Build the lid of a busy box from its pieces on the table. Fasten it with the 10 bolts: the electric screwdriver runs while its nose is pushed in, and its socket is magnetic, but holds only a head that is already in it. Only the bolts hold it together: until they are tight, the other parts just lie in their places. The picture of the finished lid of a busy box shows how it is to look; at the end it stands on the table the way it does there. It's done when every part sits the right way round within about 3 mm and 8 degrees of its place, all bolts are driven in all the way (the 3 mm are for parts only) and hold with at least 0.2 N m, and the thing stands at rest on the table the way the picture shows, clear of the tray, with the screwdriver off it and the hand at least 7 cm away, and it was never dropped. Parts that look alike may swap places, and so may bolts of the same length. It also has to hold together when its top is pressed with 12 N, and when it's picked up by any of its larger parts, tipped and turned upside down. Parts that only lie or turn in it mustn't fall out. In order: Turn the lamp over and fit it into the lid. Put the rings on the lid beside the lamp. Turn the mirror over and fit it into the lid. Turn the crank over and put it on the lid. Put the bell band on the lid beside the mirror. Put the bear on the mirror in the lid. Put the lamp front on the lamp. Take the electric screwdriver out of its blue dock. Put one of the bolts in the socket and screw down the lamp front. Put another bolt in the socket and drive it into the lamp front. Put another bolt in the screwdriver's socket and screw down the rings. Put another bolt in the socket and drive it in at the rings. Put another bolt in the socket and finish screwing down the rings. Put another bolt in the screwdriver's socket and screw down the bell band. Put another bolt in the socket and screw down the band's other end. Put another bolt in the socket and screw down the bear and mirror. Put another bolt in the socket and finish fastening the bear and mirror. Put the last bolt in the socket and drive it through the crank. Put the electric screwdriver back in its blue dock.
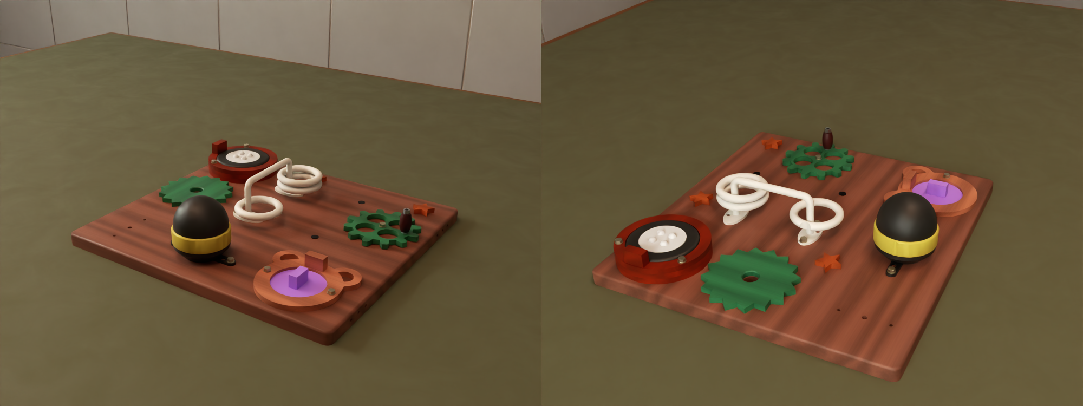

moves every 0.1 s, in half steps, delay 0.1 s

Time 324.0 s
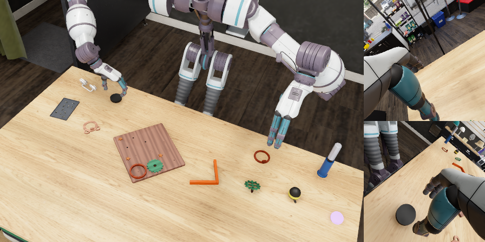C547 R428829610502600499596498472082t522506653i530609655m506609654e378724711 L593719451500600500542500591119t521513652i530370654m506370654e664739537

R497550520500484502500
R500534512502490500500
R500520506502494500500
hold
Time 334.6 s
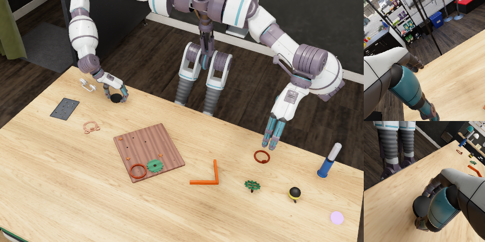C547 R428844615501600500598499482058t522519653i530598655m506597655e379734710 L586722452496600505543497590119t521514652i530370654m506370654e661740535

L400560511525502519500e477510483
L385568518529500521500e471512481
Rt501512499 L375574528535498523500e467514479
L367580537541496523500e465514479
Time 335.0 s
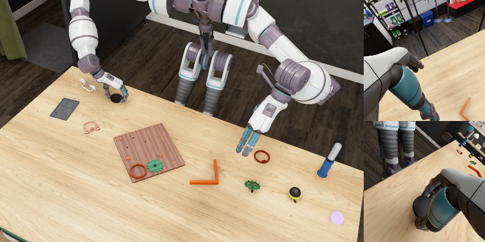C547 R428844615501600500598499482058t522519653i530598655m506597655e379734710 L565735456483596524545486588119t521514652i530370654m506370654e655742530

L360584545547494524500e461514477
L356582553551492522500e459512475
L358586561557490520500e457512474
L362584567559486516500e455512476
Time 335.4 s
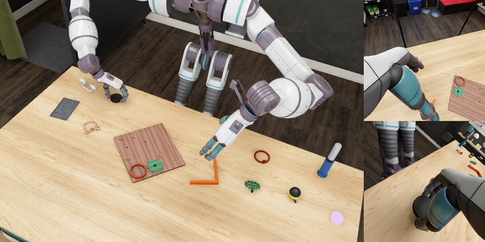C547 R428844615501600500598499482058t522519653i530598655m506596654e379734710 L539749465470582549545466583119t521514652i530370654m506370654e648744526

L369578572560484510500e455508476
L377578574562482504500e453508476
L387576572562480500500e455506478
L400572567560478496500e457504480
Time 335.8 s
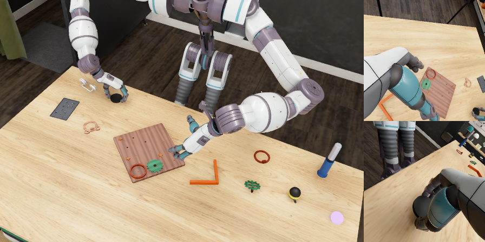C547 R428844615501600500598499482058t522519653i530598655m506596654e379734710 L509766482458548577540433563119t521514652i530370654m506370654e636746520

L410570565556476492500e459502483
L422568559552476488500e461502485
L432560552549478486500e465498485
L444560544545480486500e466498487
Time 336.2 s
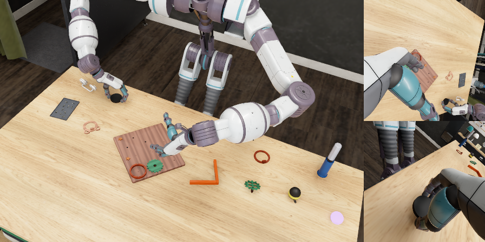C547 R428844615501600500598499482058t522519653i530598655m506596654e379734710 L490779495448519583526411537119t521514652i530370654m506370654e627746516

L455554536537480485500e472498489
L463544531531482485500e476496491
L473538525524486487500e480498491
L481528517518490491500
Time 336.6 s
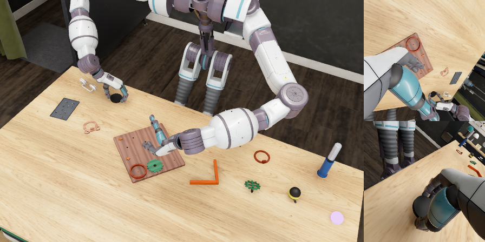C547 R428844615501600500598499482058t522519653i530598655m506596654e379734710 L481788502439503579513402515119t521514652i530370654m506370654e622746514

L488520510512494492500e490496496
L494510506
L498502502500498498500
hold
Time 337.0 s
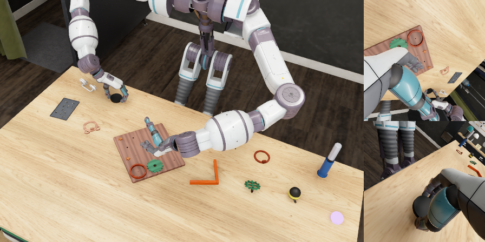C547 R428844615501600500598499482058t522519653i530598655m506596654e379734710 L478791504436500577509401508119t521514652i530370654m506370654e620745513

L500498500
hold
hold
hold
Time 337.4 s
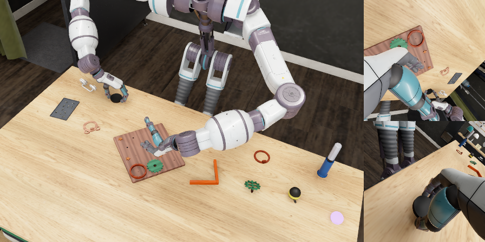C547 R428844615501600500598499482058t522519653i530598655m506596654e379734710 L478792504435501576509401508119t521514652i530370654m506370654e620745513

hold
Rt500512499
Lt500498501i500502501m500503500
Lt500494501i500506501m500506500
Lt500491501i500509501m500509500
Lt500490501i500509500m500510500
Lt500490500i500509500m500511500
